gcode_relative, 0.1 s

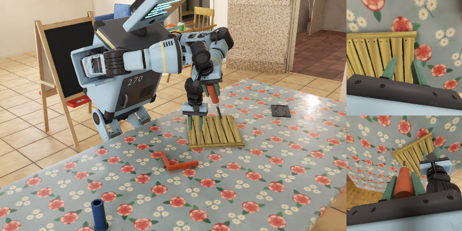R 583 -19 290, -4 43 -90, -87 -46 -18, 34. L 456 12 73, 1 -1 -100, -85 -52 0, 37. Base. Camera 1409 -1043 810, -65 63 -43, 71 71 -4

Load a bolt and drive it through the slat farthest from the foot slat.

T1 G91 G1 X0.0 Y0.0 Z0.0 A0.0 B0.0 C0.0 S0.0
M100 (base) 0.0 16.9 0.0
